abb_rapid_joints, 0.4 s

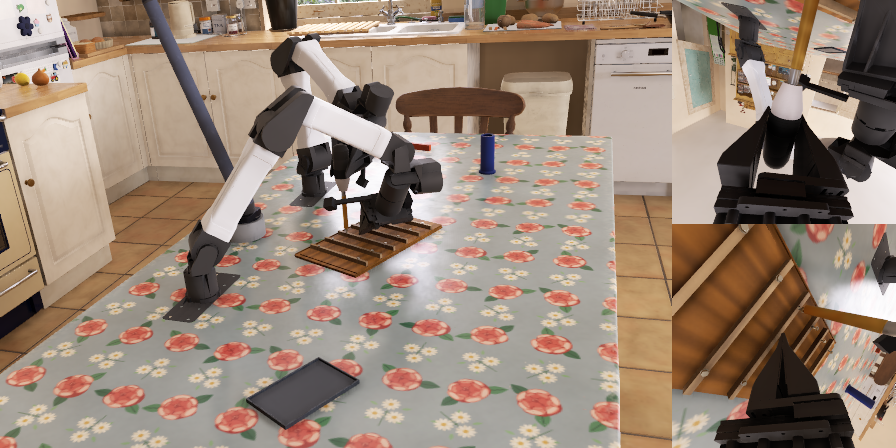R joints 36 37 84 61 53 -4, 299 0 792, -38 47 -79, -50 62 61, 0. L joints 30 -15 140 -9 22 -25, 252 15 922, -17 -97 -17, 98 -17 1, 36. Camera 767 -1321 1389, -34 86 -38, 94 34 -7
T_ROB_R: MoveAbsJ [36.2,37.2,83.6,61.0,52.7,-3.5], vmax, fine, tool0;
T_ROB_R: g_MoveTo 0.0;
T_ROB_L: MoveAbsJ [30.0,-14.8,140.2,-8.7,22.2,-25.3], vmax, fine, tool0;
T_ROB_L: g_MoveTo 36.2;

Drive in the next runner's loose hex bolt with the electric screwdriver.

T_ROB_L: MoveAbsJ [31.6,-15.2,141.0,-11.4,24.9,-22.5], vmax, fine, tool0;
T_ROB_L: g_MoveTo 26.2;
